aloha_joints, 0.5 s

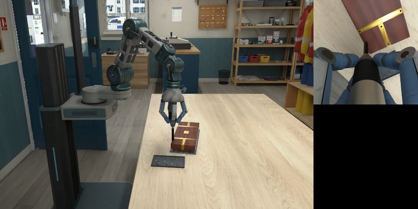R joints 14 22 19 112 7 49 41, 492 -278 918, -4 -6 -100, 12 -99 6, 25, tips 0 -27 156, 29 0 156, 0 17 157, -16 0 157. Torso joints 588. Base. Camera 430 -1495 1374, -1 95 -30, 100 1 -1
[0.251, 0.390, 0.324, 1.956, 0.114, 0.854, 0.722, 0.16, 0.000, -0.027, 0.156, 0.029, 0.000, 0.156, 0.000, 0.017, 0.157, -0.016, 0.000, 0.157, 0.588, 0.000, 0.000, 0.000]

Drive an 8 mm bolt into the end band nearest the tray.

[0.250, 0.392, 0.316, 1.954, 0.112, 0.862, 0.726, 0.06, 0.000, 0.000, 0.141, -0.017, -0.007, 0.121, 0.004, -0.014, 0.136, 0.016, -0.008, 0.135, 0.588, 0.000, 0.000, 0.000]
